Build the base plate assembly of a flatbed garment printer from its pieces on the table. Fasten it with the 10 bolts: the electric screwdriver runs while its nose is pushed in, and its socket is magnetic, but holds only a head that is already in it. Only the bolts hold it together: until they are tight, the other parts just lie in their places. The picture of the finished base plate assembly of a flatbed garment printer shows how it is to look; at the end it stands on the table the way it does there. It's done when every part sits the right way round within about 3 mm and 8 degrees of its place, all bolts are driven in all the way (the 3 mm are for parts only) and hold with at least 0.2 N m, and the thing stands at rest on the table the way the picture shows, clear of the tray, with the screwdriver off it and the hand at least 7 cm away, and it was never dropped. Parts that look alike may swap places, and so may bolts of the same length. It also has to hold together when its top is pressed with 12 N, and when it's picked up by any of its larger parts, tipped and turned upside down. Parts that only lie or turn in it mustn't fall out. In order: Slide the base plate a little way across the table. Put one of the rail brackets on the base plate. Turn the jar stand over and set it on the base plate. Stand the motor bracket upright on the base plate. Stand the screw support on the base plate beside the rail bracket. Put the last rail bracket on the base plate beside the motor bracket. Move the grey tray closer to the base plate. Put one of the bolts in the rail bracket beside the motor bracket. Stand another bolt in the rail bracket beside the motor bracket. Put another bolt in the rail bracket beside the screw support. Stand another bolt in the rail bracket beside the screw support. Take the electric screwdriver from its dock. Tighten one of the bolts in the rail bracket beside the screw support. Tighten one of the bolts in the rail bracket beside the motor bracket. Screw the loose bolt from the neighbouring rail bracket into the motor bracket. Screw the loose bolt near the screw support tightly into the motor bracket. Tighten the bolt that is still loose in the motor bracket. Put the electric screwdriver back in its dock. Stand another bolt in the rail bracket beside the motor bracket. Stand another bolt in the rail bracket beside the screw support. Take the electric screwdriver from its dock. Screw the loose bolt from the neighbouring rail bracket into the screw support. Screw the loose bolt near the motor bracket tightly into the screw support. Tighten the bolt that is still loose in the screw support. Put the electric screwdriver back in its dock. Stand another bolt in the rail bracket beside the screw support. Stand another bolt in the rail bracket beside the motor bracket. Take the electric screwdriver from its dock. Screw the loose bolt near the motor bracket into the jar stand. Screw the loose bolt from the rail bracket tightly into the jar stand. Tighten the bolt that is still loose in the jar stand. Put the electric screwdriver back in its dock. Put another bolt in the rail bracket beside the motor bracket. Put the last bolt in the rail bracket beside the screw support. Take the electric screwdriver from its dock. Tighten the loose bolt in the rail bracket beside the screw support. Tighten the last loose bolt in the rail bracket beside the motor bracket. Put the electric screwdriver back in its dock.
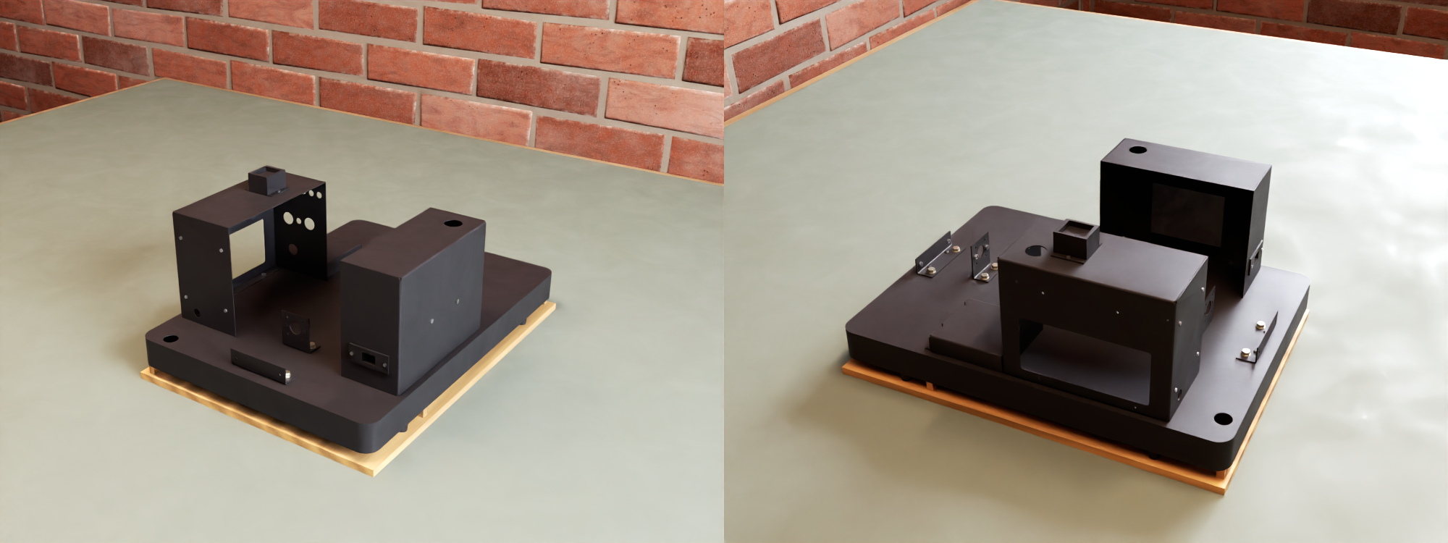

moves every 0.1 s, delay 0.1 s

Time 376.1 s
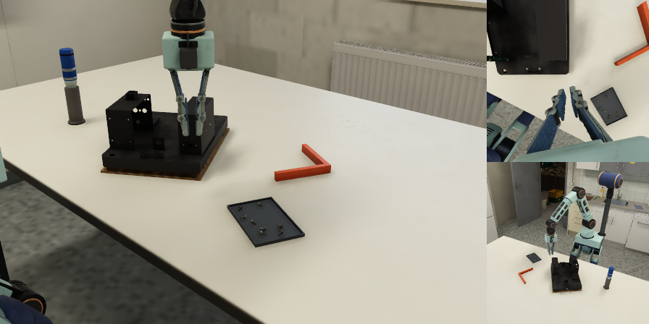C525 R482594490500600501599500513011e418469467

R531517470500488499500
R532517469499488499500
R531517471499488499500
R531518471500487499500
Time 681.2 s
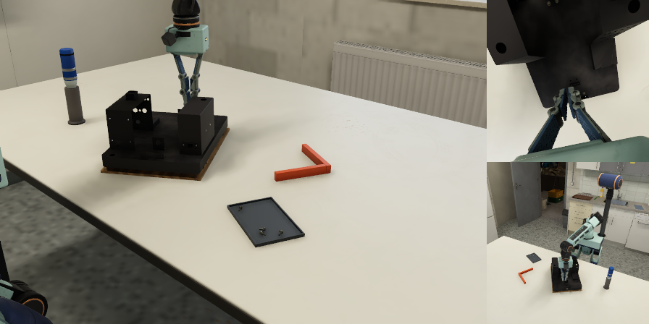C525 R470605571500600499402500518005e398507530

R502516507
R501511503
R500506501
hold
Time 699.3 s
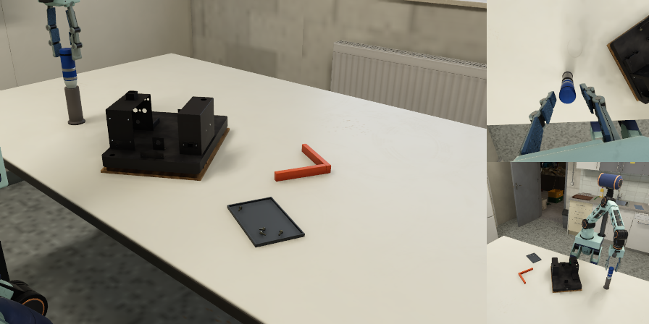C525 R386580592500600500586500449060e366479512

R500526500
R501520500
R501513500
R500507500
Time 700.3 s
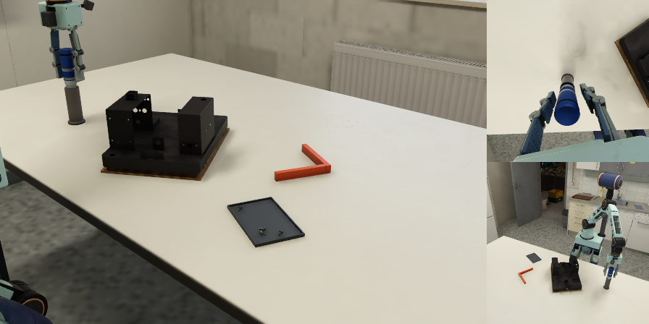C525 R386591592500600500586500449060e366482515

R500500500500500500460
R500500500500500500460
R500500500500500500460
hold
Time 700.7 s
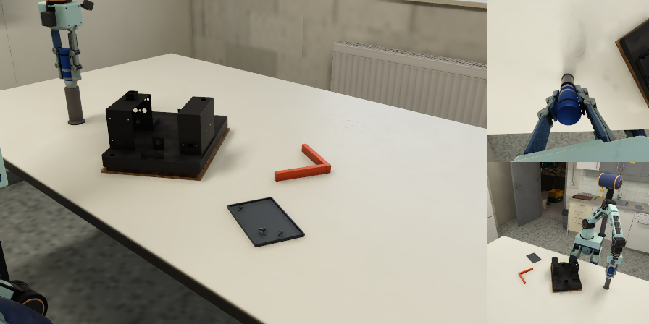C525 R386591592500600501586500450036e366482515

hold
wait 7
R501498500
R501494500
R501486501
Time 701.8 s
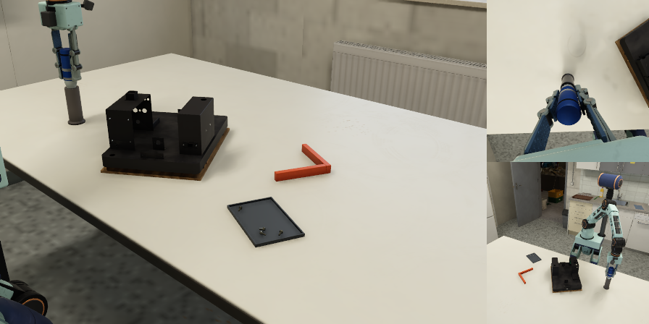C525 R386591592500600500586500449036e366482515

R500479501
R500471501
R501464501
R501460501
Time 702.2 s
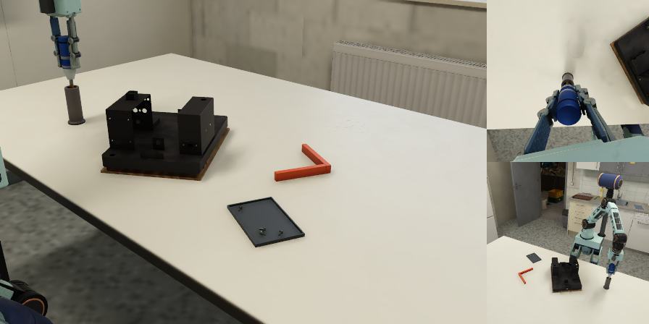C525 R386577592500600500586500450036e367479512

R500461500
R501465498
R504469497
R510476494
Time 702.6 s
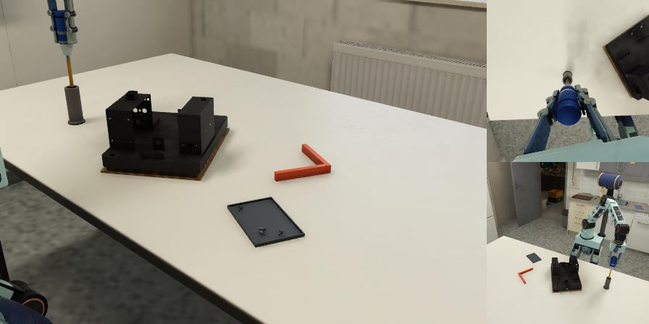C525 R387563592500600500586500449036e368475507

R516481490
R523486485
R527489482e506492489
R527492482
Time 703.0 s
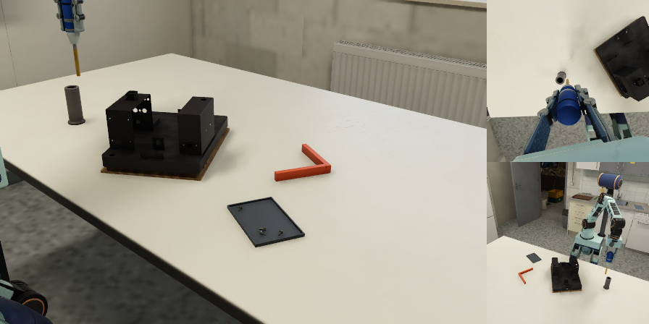C525 R397557586500600501586500449036e371472503

R524493484
R518495488
R511496493
R506498497
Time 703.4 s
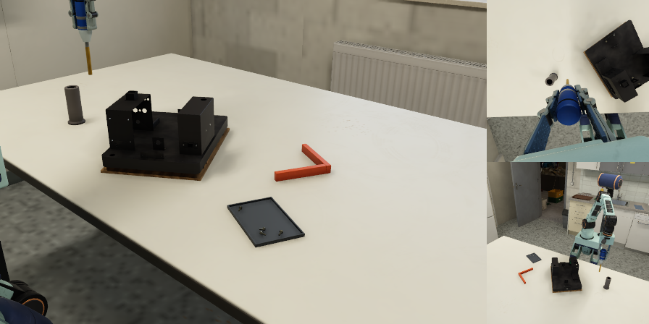C525 R405555580500600500586500449036e373470499

R502498499
hold
hold
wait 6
R504500500500502500500
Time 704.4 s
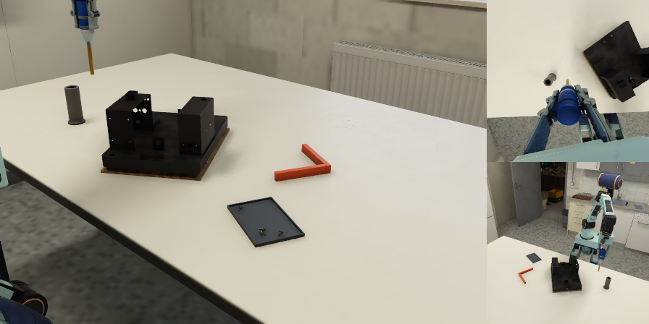C525 R405555580500600500586500449036e373470499

R509502500500504500500
R518504499500509500500
R526506498500513500500
R536508497501518500500
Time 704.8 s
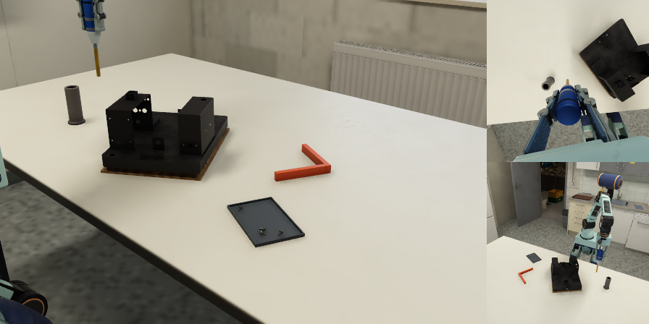C525 R413557580500600500579500439036e375471502

R543510498501521500500
R546510497500523500500
R546510495500523500500
R547510495500524499500
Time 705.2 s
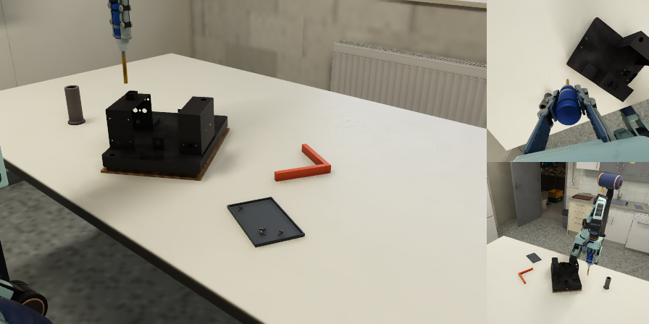C525 R432562578500600500554500416036e383476508

R548511496500524499500
R548511496500523499500
R547510495501523499500
R547510495501524499500
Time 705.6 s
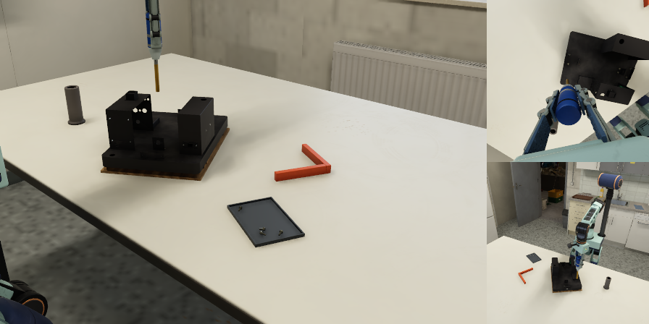C525 R453567577500600500520500402036e393484514

R544512496500523500500
R539511496500520500500
R533508496501517499500
R523504497501512499500
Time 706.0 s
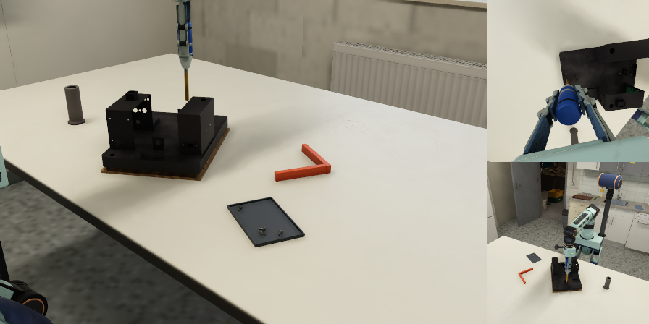C525 R471572575500600500489500401036e404494518

R513502499500507499500
R507500500500504499500
hold
hold
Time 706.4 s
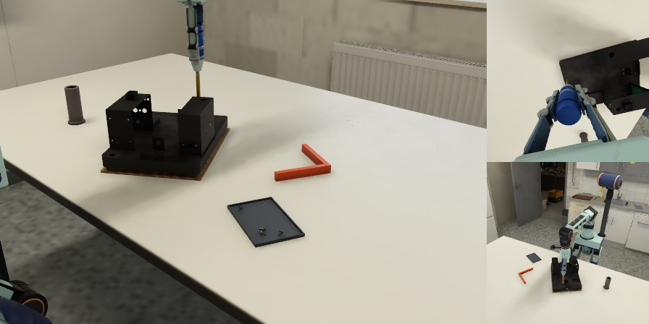C525 R475573575501600500482501402036e407496518

hold
hold
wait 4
R498501500e497502503
R496503501
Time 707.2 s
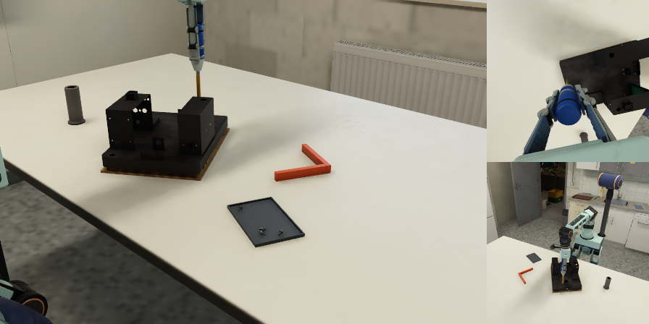C525 R474573575501600501482501402036e406496519

R493507502
R493510501
R495512500
R497511500
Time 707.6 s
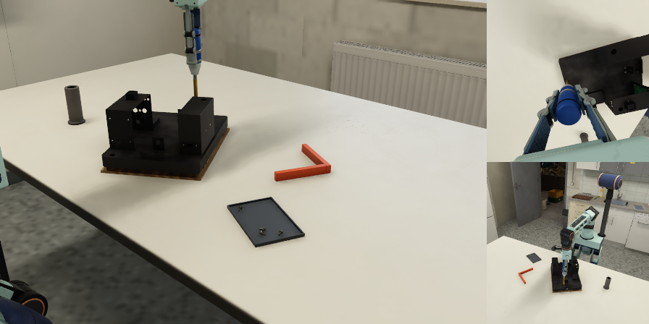C525 R472577575501600500482501402036e404496520

R498508500
R499504500
R500501500
hold
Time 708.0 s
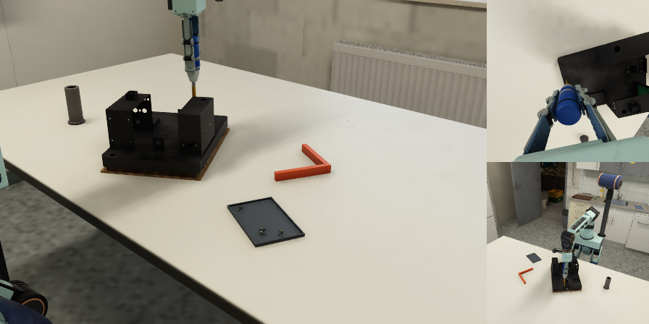C525 R471580575501600500482501402036e404497520

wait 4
R499498500
hold
R499498500
hold
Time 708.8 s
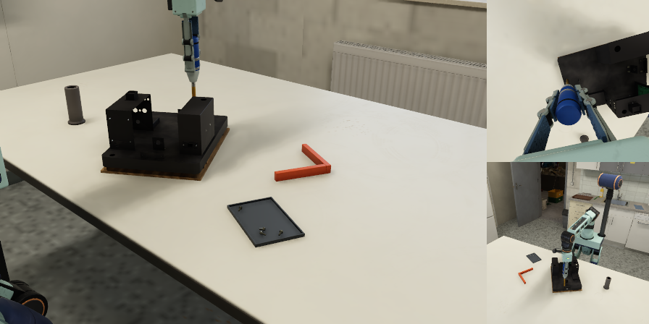C525 R471580575501600500482501402036e403496520

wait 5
R500501499
R500503499
R499503500e500506501
hold
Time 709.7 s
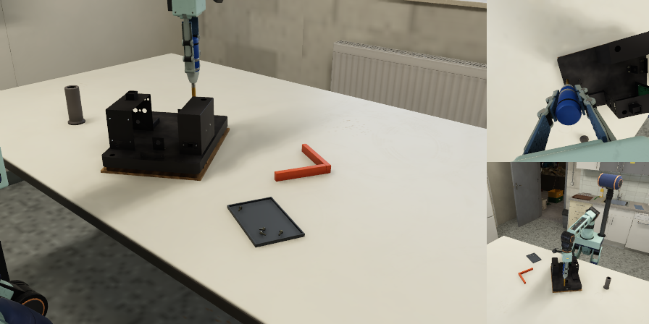C525 R471581575501600501482501402036e403497520

hold
hold
hold
hold
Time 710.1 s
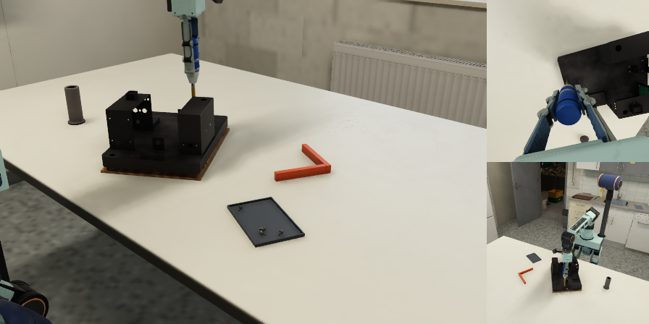C525 R471581575501600501482501402036e403498520

hold
hold
R500500500500500500500
hold
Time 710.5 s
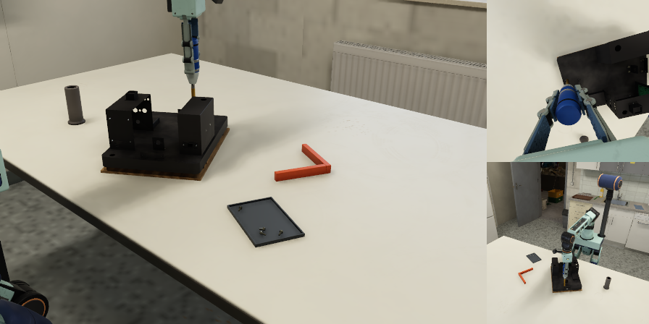C525 R471581575501600500482500402036e403498520

R500501500
R500503500
hold
hold
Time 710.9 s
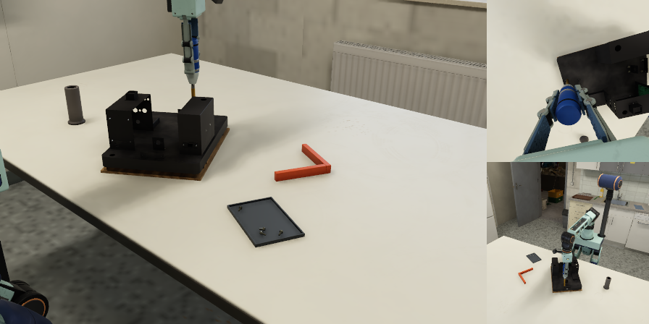C525 R471582575501600500482500402036e403498520

hold
hold
hold
hold
hold
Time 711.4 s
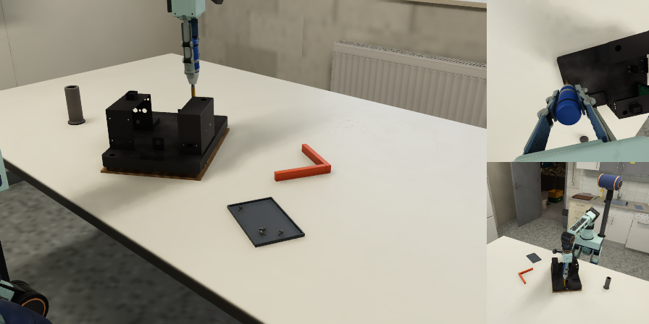C525 R471582575501600500482500402036e403498520

hold
R500503500
R500504500
hold
hold
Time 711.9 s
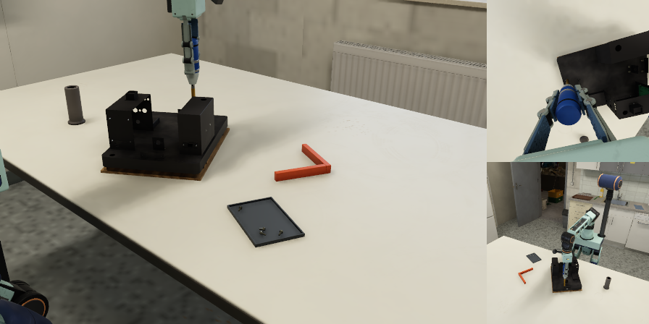C525 R471582575501600500482500402036e403498520

hold
hold
hold
hold
